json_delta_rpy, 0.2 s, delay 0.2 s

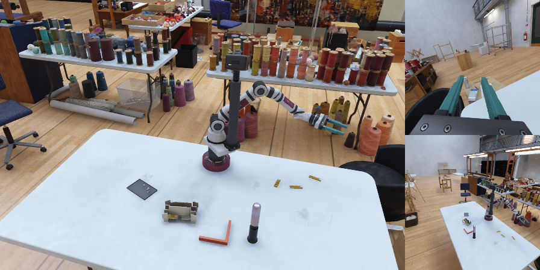R -518 422 321, -46 88 -10, 85 41 -34, 42. Camera 774 1251 1174, -40 -73 -55, -88 48 0

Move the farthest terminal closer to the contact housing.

{"arm": {"position": {"x": 16.1, "y": -5.4, "z": -48.9}, "rotation": {"roll": -2.3, "pitch": -4.9, "yaw": 0.2}}}
